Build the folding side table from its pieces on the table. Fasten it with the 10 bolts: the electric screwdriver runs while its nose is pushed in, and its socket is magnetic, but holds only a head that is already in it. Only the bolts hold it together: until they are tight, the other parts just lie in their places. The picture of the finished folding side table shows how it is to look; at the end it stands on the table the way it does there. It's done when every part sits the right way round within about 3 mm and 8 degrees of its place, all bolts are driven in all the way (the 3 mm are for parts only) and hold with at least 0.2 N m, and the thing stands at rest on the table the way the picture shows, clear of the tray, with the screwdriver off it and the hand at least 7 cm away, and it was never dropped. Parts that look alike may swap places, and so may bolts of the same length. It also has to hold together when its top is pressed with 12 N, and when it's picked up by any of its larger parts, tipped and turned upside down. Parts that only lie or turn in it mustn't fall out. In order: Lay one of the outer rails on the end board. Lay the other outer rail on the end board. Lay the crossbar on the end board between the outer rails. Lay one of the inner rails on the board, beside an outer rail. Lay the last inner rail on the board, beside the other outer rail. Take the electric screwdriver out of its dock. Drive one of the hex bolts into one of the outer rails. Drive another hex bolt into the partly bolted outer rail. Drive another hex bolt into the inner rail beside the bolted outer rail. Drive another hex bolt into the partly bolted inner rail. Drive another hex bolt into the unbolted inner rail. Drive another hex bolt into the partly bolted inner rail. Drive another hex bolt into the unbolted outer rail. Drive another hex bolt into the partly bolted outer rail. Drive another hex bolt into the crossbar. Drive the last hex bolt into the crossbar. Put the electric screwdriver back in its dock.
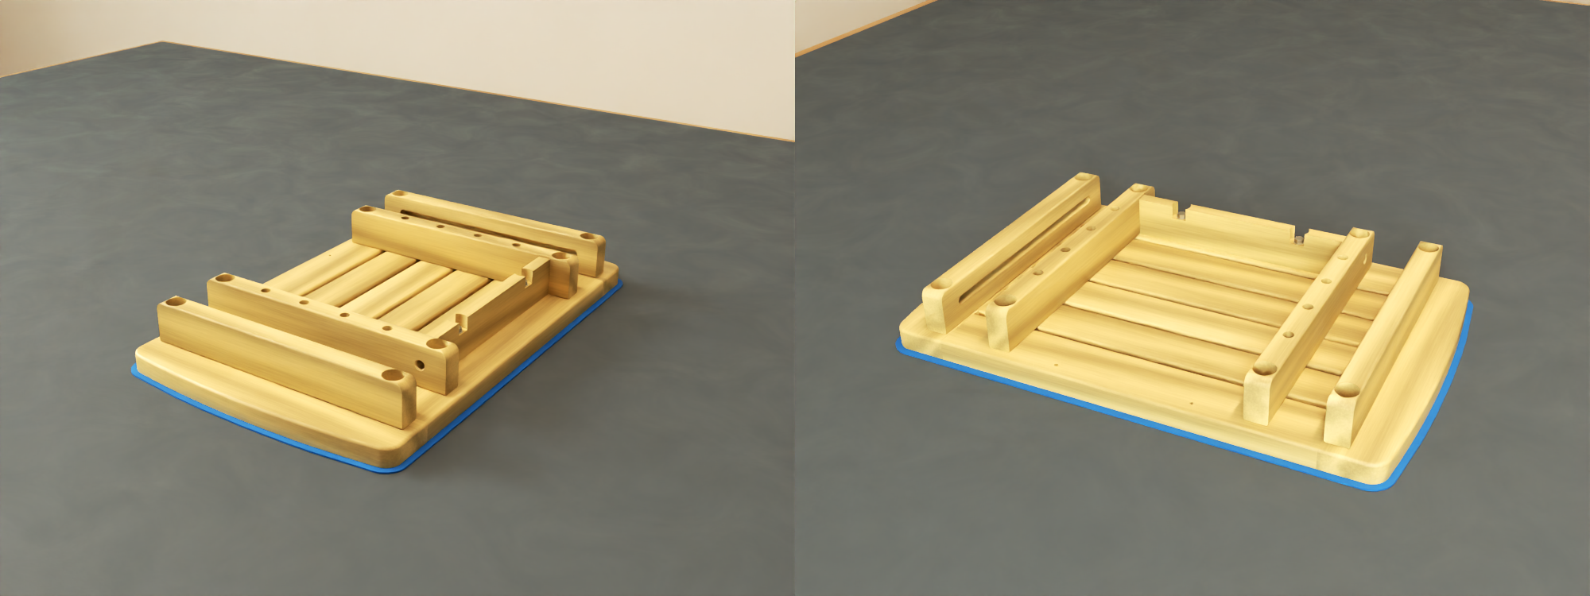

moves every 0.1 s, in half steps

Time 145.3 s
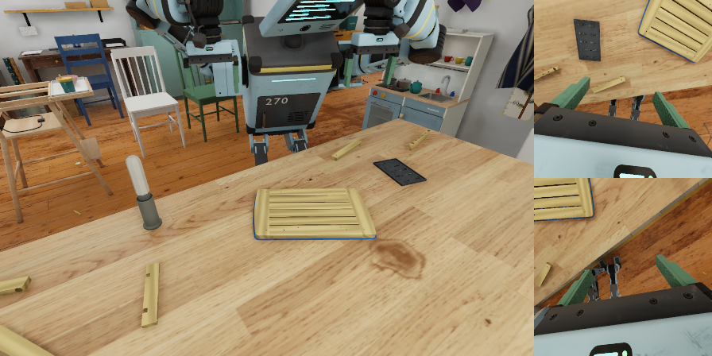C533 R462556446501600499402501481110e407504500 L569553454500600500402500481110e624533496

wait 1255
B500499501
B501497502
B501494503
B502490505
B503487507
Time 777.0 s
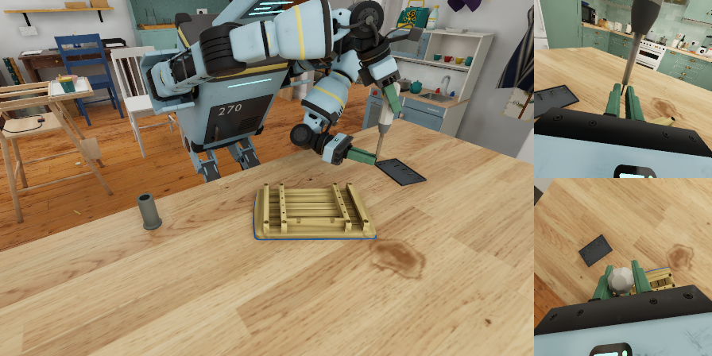C533 R577558419550586497493500400030e474526424 L572594419585508448448500415010e564532482

L477498533502496507500
L500500538500492517500
L539502537502486527500
R494502500 L563502535504484531500
R484506502 L570502534504486531500
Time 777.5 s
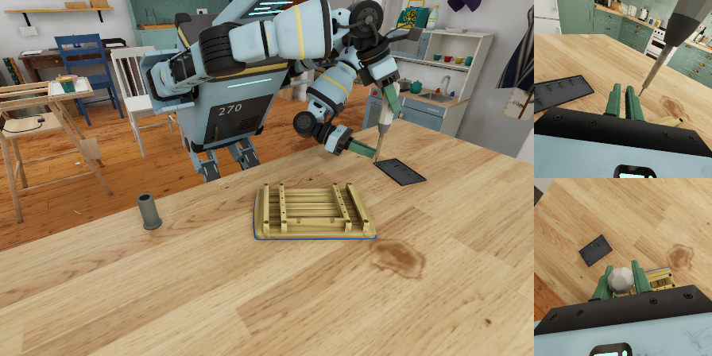C533 R577558419550586496493500400030e474526424 L577594429587524456457493410010e573528490

R466512501e462488470 L569504532505486532500
R448520503 L567504534504486534500e568504576
R432526505 L566506532502484532500e570520580
R421530505 L566510532504484531500e561532578
R424534505 L562510528504486531500
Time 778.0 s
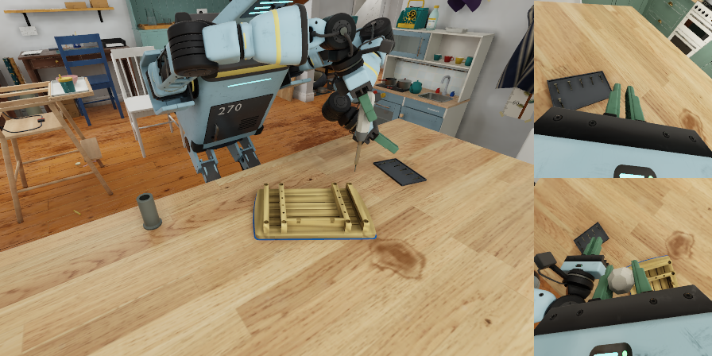C533 R562564420551586496493500400030e458523412 L596596438580552470474485405010e591531511

R434536506 L556508523502486532500
R455538507 L550510520502486532500
R480534503 L543512519505486532500
R496524502 L536514515505486532500
R500516500 L531516510502484532500
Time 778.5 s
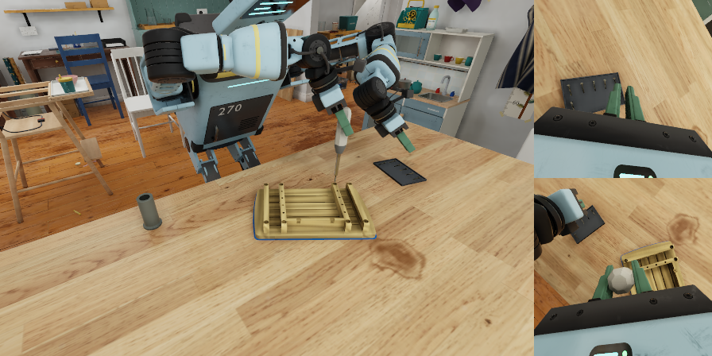C533 R552574421550586497493500400030e449526406 L609599443563575482492483402010e597534523

R499508499 L527516509502484532500
L521518507505486532500
L517520502505486532500
L513522495502486532500
L511520494504486531500
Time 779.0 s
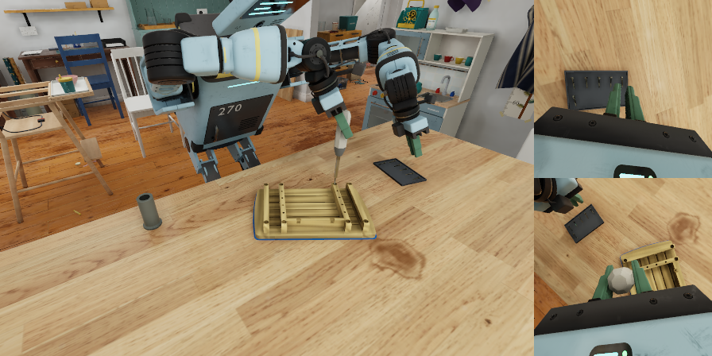C533 R552575420550586496493500400030e449526406 L615604444538592492511486402010e599538524

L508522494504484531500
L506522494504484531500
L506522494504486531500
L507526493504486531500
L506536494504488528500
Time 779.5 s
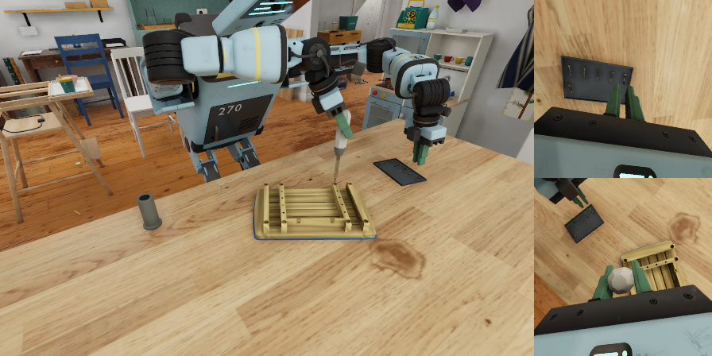C533 R552575421550586496493500400030e449526406 L617611442509600499528497404010e598545518

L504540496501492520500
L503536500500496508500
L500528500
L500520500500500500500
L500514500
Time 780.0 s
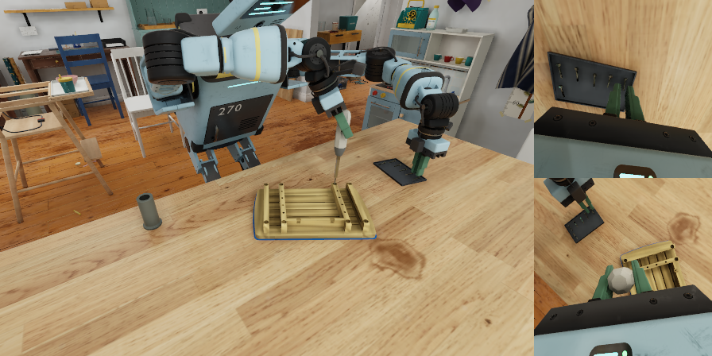C533 R552575421550586496493500400030e449526406 L617620442500600500532500405010e597551515

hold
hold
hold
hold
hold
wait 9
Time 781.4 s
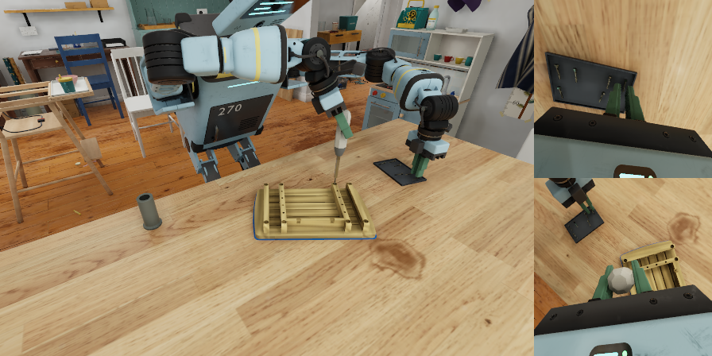C533 R552575420550586496493500400030e449526406 L617620442500600500532500405010e597552515

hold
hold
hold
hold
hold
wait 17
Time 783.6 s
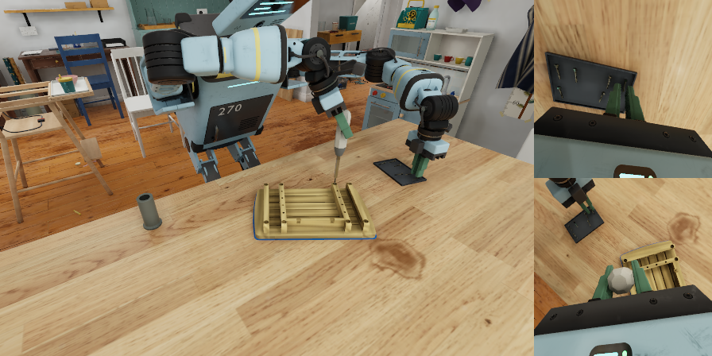C533 R552575421550586496493500400030e449526406 L617620442500600500532500405010e597552515

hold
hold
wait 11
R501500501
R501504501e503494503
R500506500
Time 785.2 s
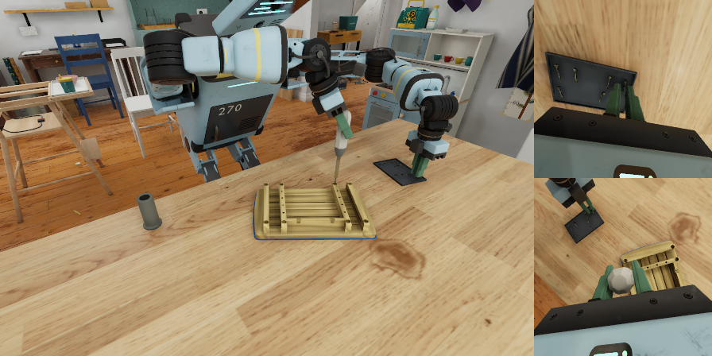C533 R552576421550586496493500400030e449526406 L617620442500600500532500405010e597552515

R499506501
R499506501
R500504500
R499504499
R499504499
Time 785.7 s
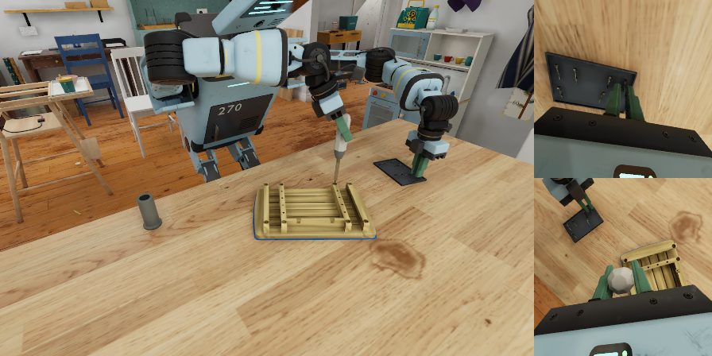C533 R552577421550586496493500400030e449526406 L617620442500600500532500405010e597552515

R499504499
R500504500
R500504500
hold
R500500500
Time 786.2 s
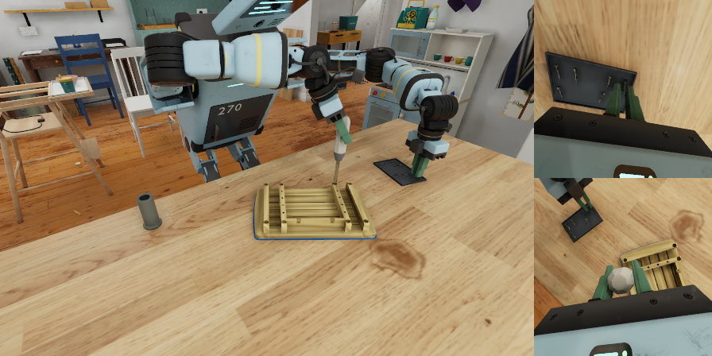C533 R552579421550586497493500400030e449527406 L617620442500600500532500405010e597552515

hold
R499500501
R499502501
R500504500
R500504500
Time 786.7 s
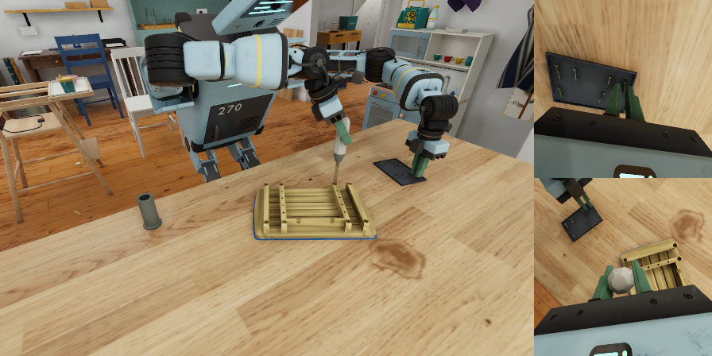C533 R552580421550586496493500400030e449527406 L617620442500600500532500405010e597552515

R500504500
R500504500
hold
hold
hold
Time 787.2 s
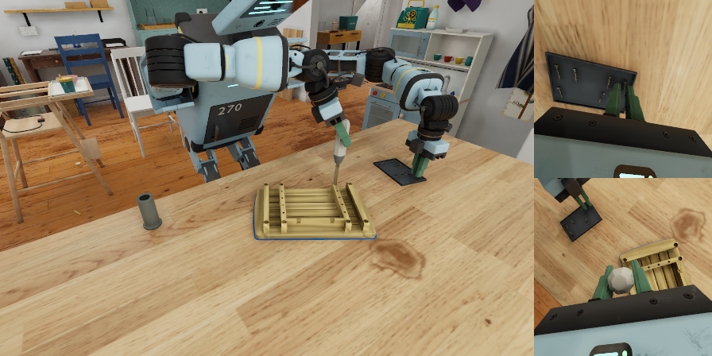C533 R552581421550586497493500400030e450528406 L617620442500600500532500405010e597552515

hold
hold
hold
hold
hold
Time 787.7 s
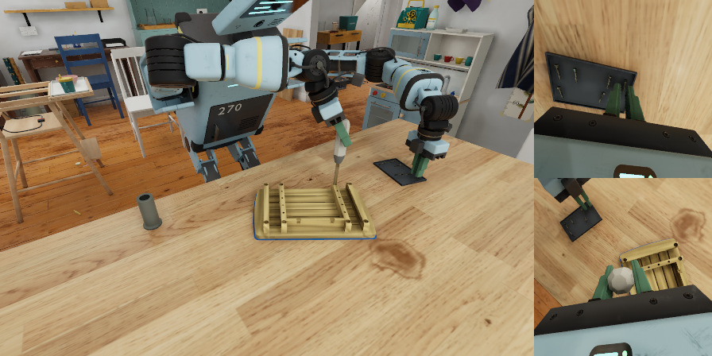C533 R552581421550586496493500400030e450528406 L617620442500600500532500405010e597552515

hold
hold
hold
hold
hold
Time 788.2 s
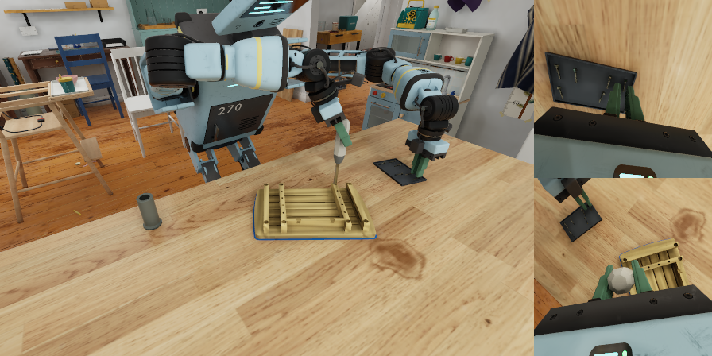C533 R552581421550586496493500400030e450528406 L617620442500600500532500405010e597552515

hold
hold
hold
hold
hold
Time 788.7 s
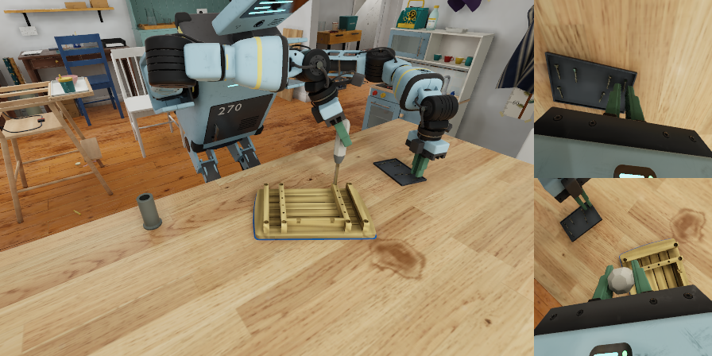C533 R552581421550586497493500400030e450528406 L617620442500600500532500405010e597552515

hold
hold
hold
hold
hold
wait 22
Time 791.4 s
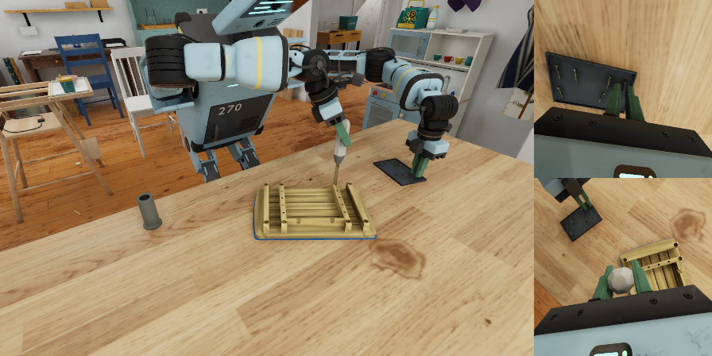C533 R552581421550586497493500400030e450528406 L617620442500600500532500405010e597552515

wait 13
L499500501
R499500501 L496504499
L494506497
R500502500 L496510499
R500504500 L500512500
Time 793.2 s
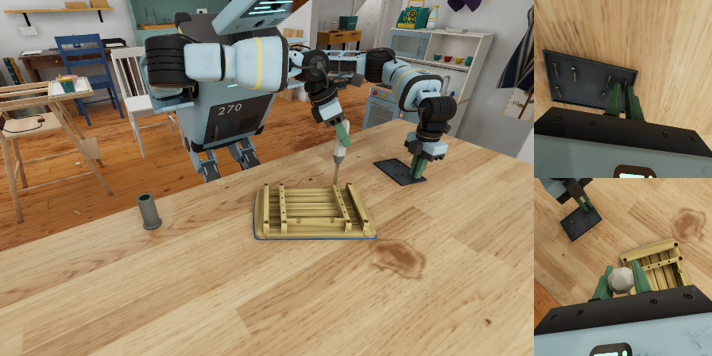C533 R552581421550586496493500400030e450528405 L616622442500600500532500405010e597552515

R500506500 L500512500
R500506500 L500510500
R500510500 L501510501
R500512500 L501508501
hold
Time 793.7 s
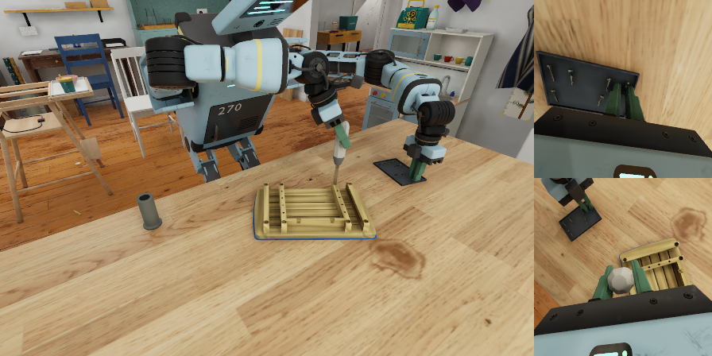C533 R552582421550586496493500400030e450529405 L617624442500600500532500405010e597554515

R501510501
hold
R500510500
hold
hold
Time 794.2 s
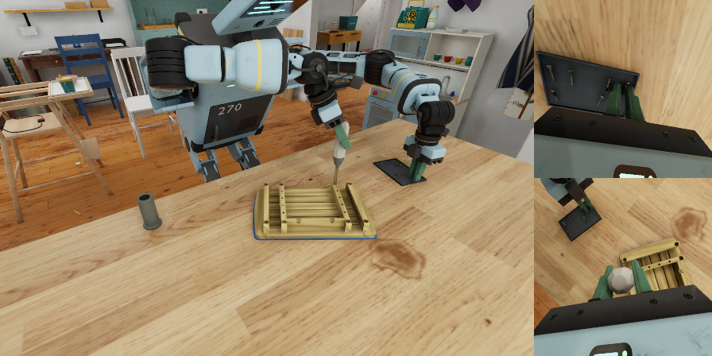C533 R552583421550586496493500400030e450529405 L617624442500600500532500405010e597554515

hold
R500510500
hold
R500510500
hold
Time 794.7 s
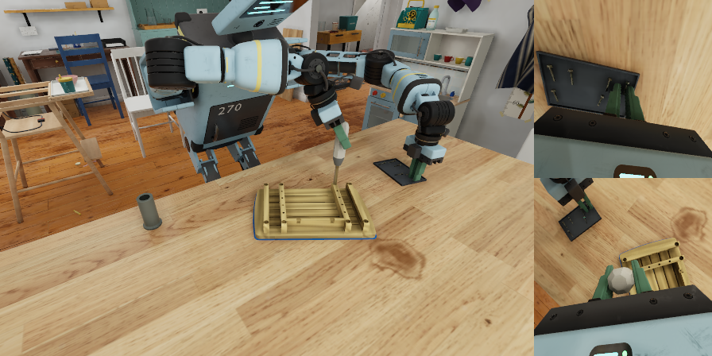C533 R552583421550586496493500400030e449529405 L617624442500600500532500405010e597554515

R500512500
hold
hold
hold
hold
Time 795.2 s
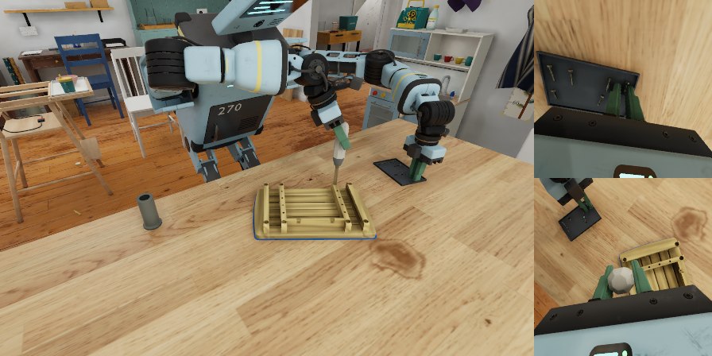C533 R552583421551586496493500400030e449529405 L617624442500600500532500405010e597554515

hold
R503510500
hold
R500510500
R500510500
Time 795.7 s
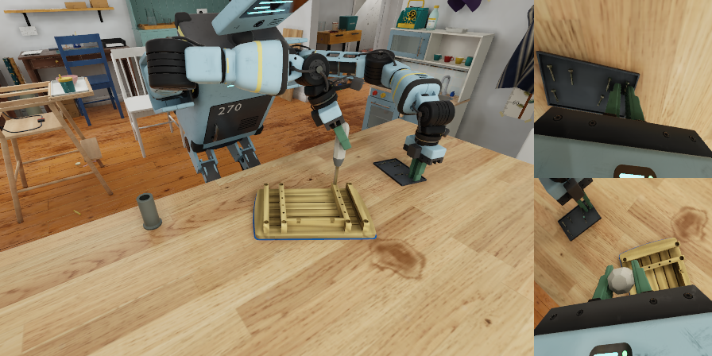C533 R552583421550586496493500400030e450529405 L617624442500600500532500405010e597554515

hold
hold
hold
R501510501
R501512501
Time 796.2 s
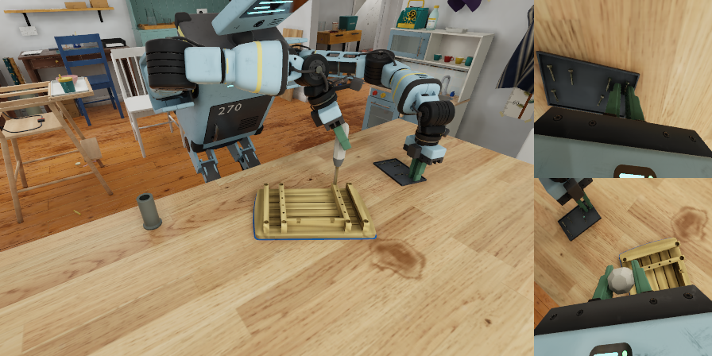C533 R552583421550586496493500400030e450529405 L617624442500600500532500405010e597554515

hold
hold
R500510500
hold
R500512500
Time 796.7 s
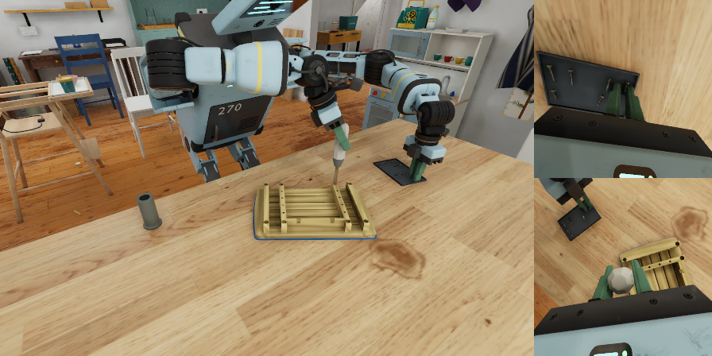C533 R552584421550586496493500400030e450530405 L617624442500600500532500405010e597554515

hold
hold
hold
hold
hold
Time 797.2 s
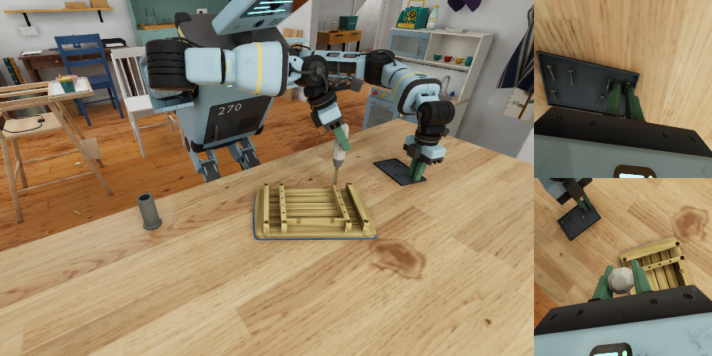C533 R552584421550586496493500400030e450530405 L617624442500600500532500405010e597554515

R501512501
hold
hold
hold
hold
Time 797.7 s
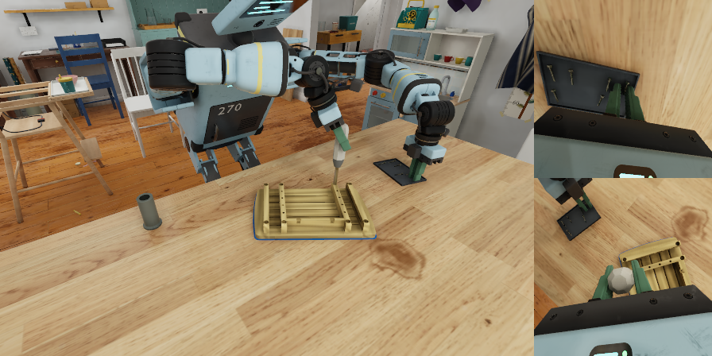C533 R552584421550586496493499400030e450530405 L617624442500600500532500405010e597554515

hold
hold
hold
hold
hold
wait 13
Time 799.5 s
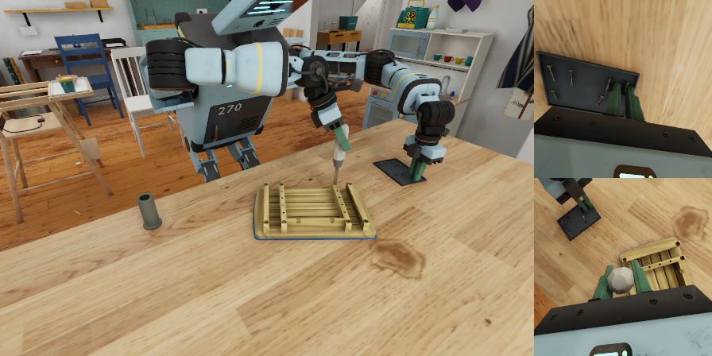C533 R552584421550586496493499400030e450530405 L617624442500600500532500405010e597554515

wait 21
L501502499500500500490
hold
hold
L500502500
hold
